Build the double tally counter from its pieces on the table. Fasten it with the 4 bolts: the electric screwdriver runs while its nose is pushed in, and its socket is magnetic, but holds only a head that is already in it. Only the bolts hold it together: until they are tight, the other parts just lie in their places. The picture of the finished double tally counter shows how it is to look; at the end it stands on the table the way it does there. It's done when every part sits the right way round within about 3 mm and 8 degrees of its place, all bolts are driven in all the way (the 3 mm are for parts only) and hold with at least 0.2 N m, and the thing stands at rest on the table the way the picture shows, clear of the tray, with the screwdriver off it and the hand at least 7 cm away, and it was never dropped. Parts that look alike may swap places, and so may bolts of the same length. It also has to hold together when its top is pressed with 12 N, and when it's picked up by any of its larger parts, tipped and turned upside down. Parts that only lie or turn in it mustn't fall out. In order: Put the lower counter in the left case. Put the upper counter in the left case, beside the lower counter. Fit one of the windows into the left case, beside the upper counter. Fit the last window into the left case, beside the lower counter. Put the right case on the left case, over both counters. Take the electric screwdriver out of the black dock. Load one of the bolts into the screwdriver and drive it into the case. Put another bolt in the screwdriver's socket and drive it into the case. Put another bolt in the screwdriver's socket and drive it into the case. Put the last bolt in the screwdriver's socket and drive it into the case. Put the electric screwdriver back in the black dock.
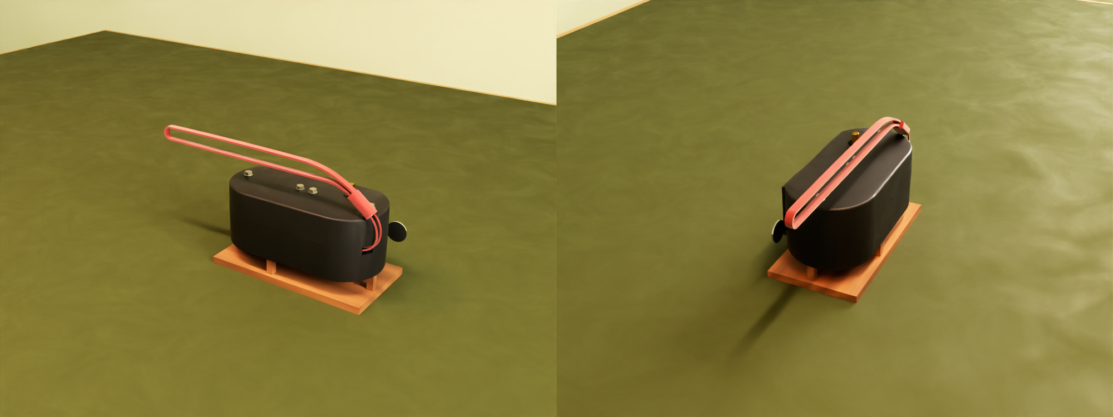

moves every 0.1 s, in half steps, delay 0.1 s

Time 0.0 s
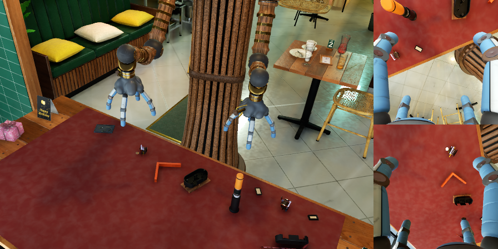C536 R442722582501600500599499484196t500390679i609500679m500609679r391500679e460686679 L582735568500600500401500517196t500610679i610500679m500390679r390500679e601693667

R502498502 L502498502
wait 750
Ri502500499r498500499
Ri510500496r490500496
Ri521500490r479500490
Ri525500487r475500487
Ri521500487r479500487
Ri516500489r484500489
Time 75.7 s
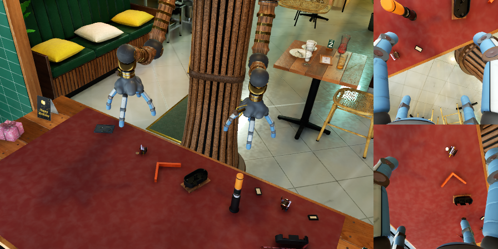C536 R442722582501600500599499484196t500390679i632500668m500609679r368500668e460686679 L582735568500600500401500517196t500610679i610500679m500390679r390500679e601693667

Ri511500491r489500491
hold
hold
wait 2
R501498504t500502500m500498500
R501504506500502500500t500508500m500493500
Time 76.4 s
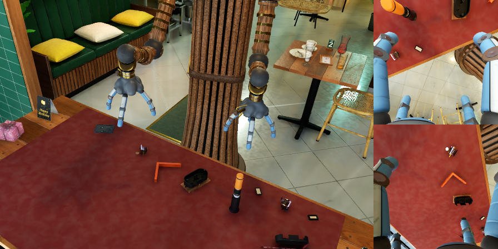C536 R442722582501600500599499484196t500390679i646500657m500609679r354500657e460686679 L582735568500600500401500517196t500610679i610500679m500390679r390500679e601693667

R499510508500504500500t500512500m500488500
R498516514500506500500t500511500m500489500
R497520519500508500500t500508500m500489500
R498526525500510500500t500505500m500489500
R497532529500514500500t500505500m500489500
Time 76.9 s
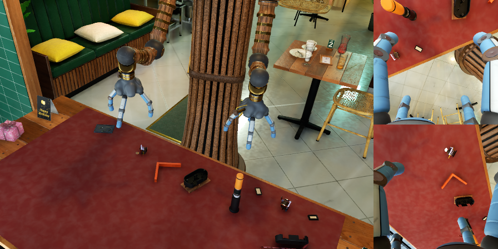C536 R441725585501600500598499479171t500405679i646500657m500595679r354500657e461687682 L582735568500600500401500517196t500610679i610500679m500390679r390500679e601693667

R496544535500516500500t500506500m500489500
R495552541498518502500t500507500m500489500
R494556544500520502500t500508500m500489500
R492558544500522500500t500508500m500489500
R489558543500522500500t500508500m500489500
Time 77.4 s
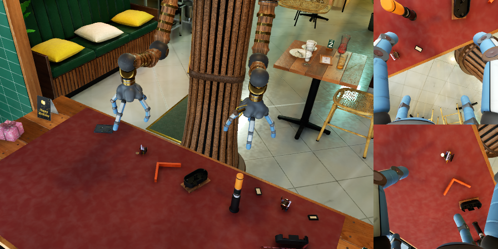C536 R439738594501600500593500464143t500415679i646500657m500578679r354500657e467693692 L582735568500600500401500517196t500610679i610500679m500390679r390500679e601693667

R489558543500520502500t500508500m500488500 L500500502
R489558543500520502500t500508500m500488500
R491558542500520500500t500508500m500488500
R491558542498520500500t500509500m500487500
R490560544498522502500t500511500m500487500
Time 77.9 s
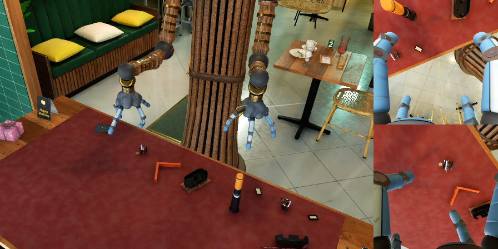C536 R436755605501600501584499446113t500428679i646500657m500560679r354500657e473696702 L582736568500600500401500517196t500610679i610500679m500390679r390500679e601693667

R492560544500522502500t500512500m500487500
R491560542500520500500t500512500m500487500
R491558540500520500500t500513500m500494500
R491556542500520502500t500513499m500494499
R489556543498520502500t500513500
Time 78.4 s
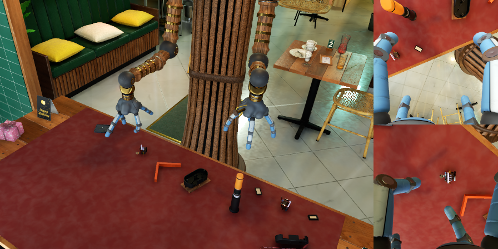C536 R433772617501600500571499430076t500446679i646500657m500542679r354500657e479698710 L582736568500600500401500517196t500610679i610500679m500390679r390500679e601693667

R489556543498522500500t500502499m500495498
R489552541500522500500t500508497i495500504m500484494r505500504
R491550540500520502500t500517492i493500506m500472487r507500506
R492546536500516502500t500525489i492500506m500466482r508500506
R495538531500514502500t500517492i492500506m500479488r508500506
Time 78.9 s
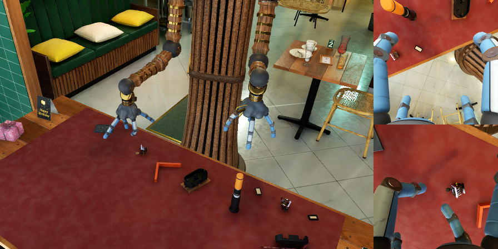C536 R430788627501600500556500417042t500463675i642500660m500525673r358500660e483699716 L582735568500600500401500517196t500610679i610500679m500390679r390500679e601693667

R496530525498512500500t500489508i506500495m500525512r494500495
R498524523500510500500
R497518517500508502500t500486507
R498514513t500495501
R499508508500502500500t500496502
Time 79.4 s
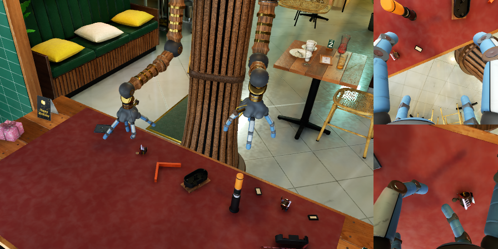C536 R428796634500600500546500411053t500463679i645500658m500535678r355500658e485700718 L582735568500600500401500517196t500610679i610500679m500390679r390500679e601693667

Rt500499500
hold
hold
hold
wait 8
B502503498
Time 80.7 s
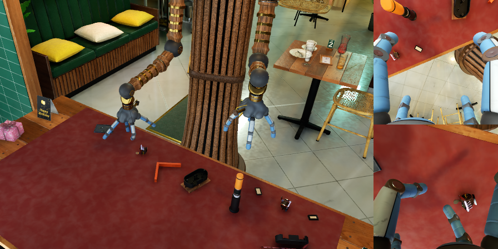C536 R428798635500600500545500411057t500461679i646500658m500538679r354500658e485700718 L582736568500600500401500517196t500610679i610500679m500390679r390500679e601693667

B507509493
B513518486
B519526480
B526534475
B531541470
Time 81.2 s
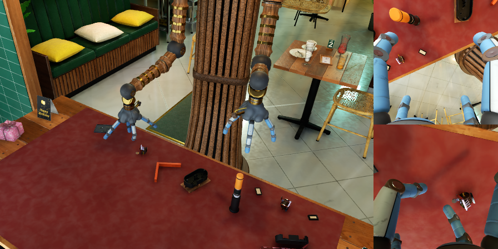C536 R431798633501600500541500409057t500461679i646500658m500538679r354500658e490700714 L581735559500600500402500521196t500610679i610500679m500390679r390500679e604693659

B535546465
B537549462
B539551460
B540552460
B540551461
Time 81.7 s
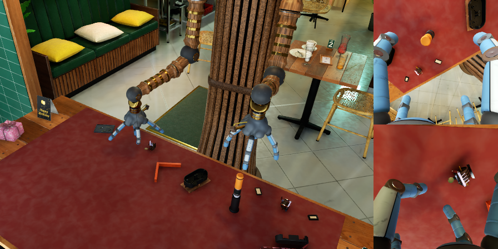C536 R440798626500600500528500404057t500461679i646500658m500538679r354500658e509700699 L578735531500600500406500535196t500610679i610500679m500390679r390500679e614693628

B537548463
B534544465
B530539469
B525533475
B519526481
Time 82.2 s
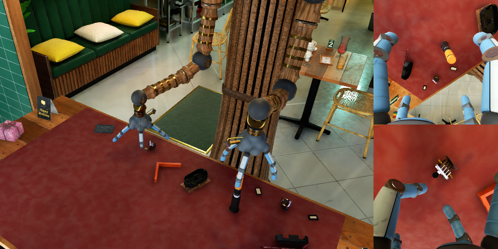C536 R447797618500600500515500401057t500461679i646500658m500538679r354500658e526700681 L572736506500600500412500547196t500610679i610500679m500390679r390500679e620693597

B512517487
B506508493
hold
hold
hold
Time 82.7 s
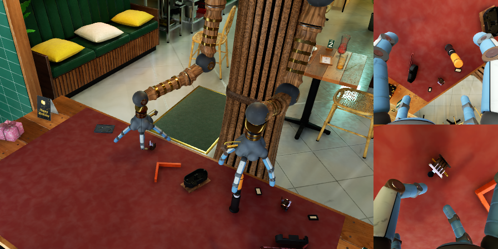C536 R448797616500600500511500401057t500461679i646500658m500538679r354500658e531700674 L569735500500600500413500550196t500610679i610500679m500390679r390500679e621693587

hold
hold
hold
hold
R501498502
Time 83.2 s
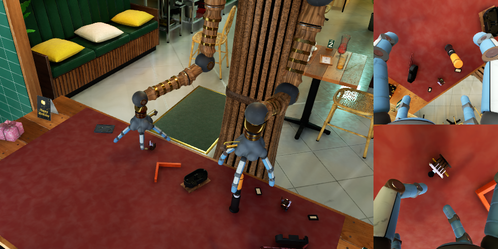C536 R448798616500600500511500401057t500461679i646500658m500538679r354500658e530700674 L569736500500600500413500550196t500610679i610500679m500390679r390500679e621693586

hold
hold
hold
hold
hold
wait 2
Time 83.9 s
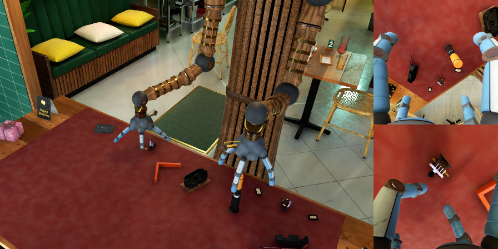C536 R448798616500600500511500401057t500461679i646500658m500538679r354500658e530700674 L569736500500600500413500550196t500610679i610500679m500390679r390500679e621693586

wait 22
R501500502
R496506500
R491512501
R489514502
R492514502498502501500
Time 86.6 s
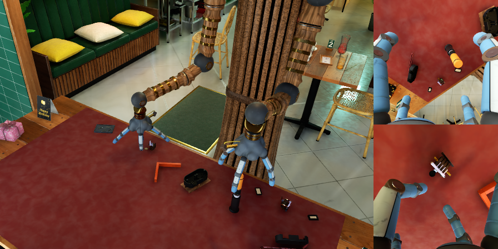C536 R447800616501600500511500401057t500461679i646500658m500538679r354500658e529699674 L569735500500600500413500550196t500610679i610500679m500390679r390500679e621693586

R497506502
R501500502
hold
hold
hold
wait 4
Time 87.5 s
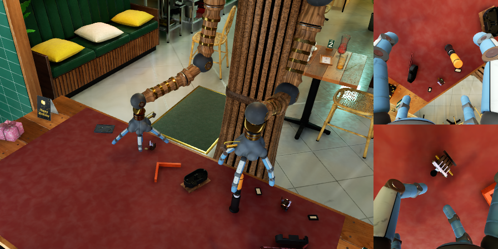C536 R446801616500600500511500401057t500461679i646500658m500538679r354500658e528699673 L569736500500600500413500550196t500610679i610500679m500390679r390500679e621693586

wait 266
R507500508
R514500515
R524498525500502500500
R535494535500504500500
R541494538
R540496537500502500500
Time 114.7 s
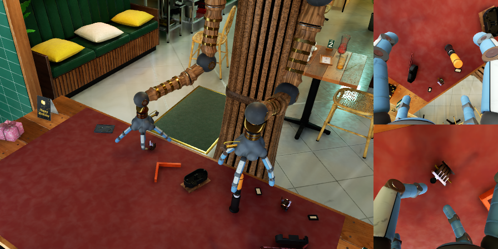C536 R450801621500600499509499400057t500461679i646500658m500538679r354500658e534700676 L569736500500600500413500550196t500610679i610500679m500390679r390500679e621693586

R527500526
R514504515
R507504508
hold
R501498502500502500500
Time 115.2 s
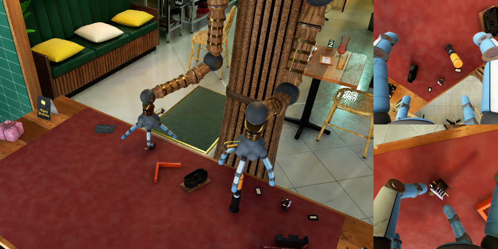C536 R457801627500600499508499400058t500461679i646500658m500538679r354500658e542700679 L569736500500600500413500550196t500610679i610500679m500390679r390500679e621693586

hold
hold
hold
hold
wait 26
R503502501
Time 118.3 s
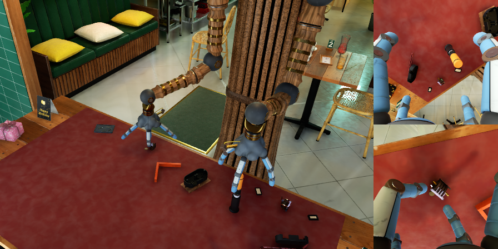C536 R456801627500600499507499400058t500461679i646500658m500538679r354500658e542700679 L569736500500600500413500550196t500610679i610500679m500390679r390500679e621693586

R503508501
R501514502
R500524500
R500528500
R501520502
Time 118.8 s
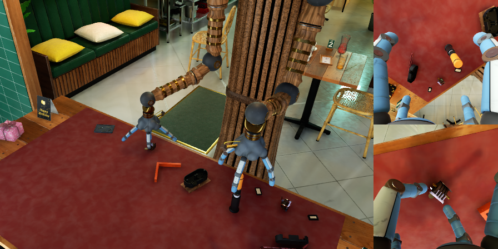C536 R457806627501600500507500400058t500461679i646500658m500538679r354500658e541700679 L569735500500600500413500550196t500610679i610500679m500390679r390500679e621693586

R501510502
R501504502
R503504501
hold
hold
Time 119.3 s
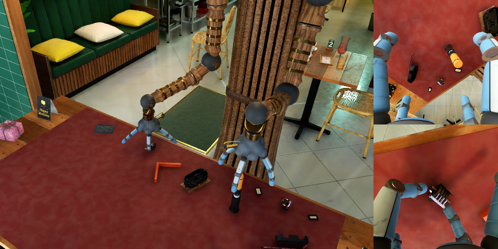C536 R457809627500600499507499400058t500461679i646500658m500538679r354500658e539700679 L569735500500600500413500550196t500610679i610500679m500390679r390500679e621693586

R501500502
Rt500505500m500495500
Rt500506500
R503498501t500506500m500495500
Rt500506500m500495500
Rt500506500m500495500
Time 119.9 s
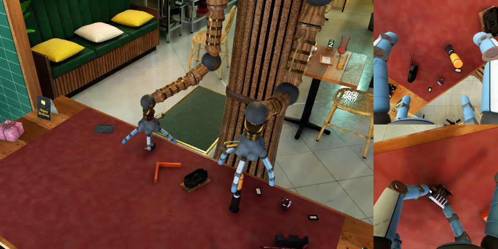C536 R457809627500600499507499400047t500467679i646500658m500534679r354500658e539700679 L569736500500600500413500550196t500610679i610500679m500390679r390500679e621693586

Rt500506500m500495500
Rt500501500m500498500
Rt500504497i499500501m500494497r501500501
Rt500508495i493500506m500488494r507500506
Rt500511494m500484492
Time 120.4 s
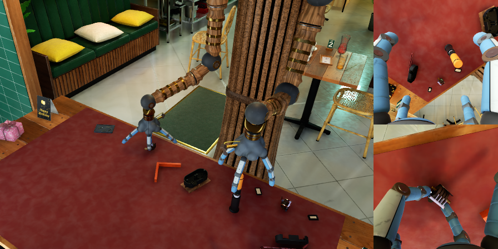C536 R457809627500600499507499400039t500472679i645500658m500530679r355500658e539700679 L569736500500600500413500550196t500610679i610500679m500390679r390500679e621693586

Ri492500506m500485493r508500506
Ri492500506r508500506
Rt500510496i492500506r508500506
Ri492500505r508500505
Ri492500505r508500505
